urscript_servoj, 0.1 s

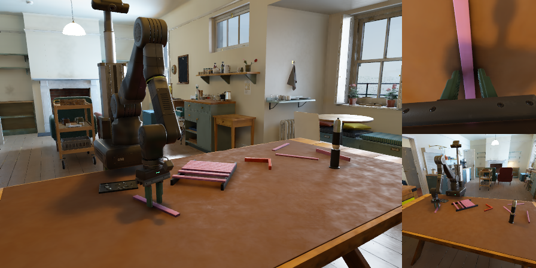R joints -1 57 95 0 28 -17, 522 -57 20, 0 0 -100, 30 -95 0, 31. Torso joints 490. Base. Camera 1356 -373 415, -84 51 -19, 52 85 -1
servoj([-0.0166, 0.9989, 1.6528, 0.0012, 0.4905, -0.2899])
rq_move(183)
set_torso([0.490])
set_base([0.000, 0.000, 0.0000])

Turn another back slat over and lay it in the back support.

servoj([-0.0170, 1.0063, 1.6549, 0.0015, 0.4820, -0.2898])
set_base([0.000, 0.000, 0.0001])
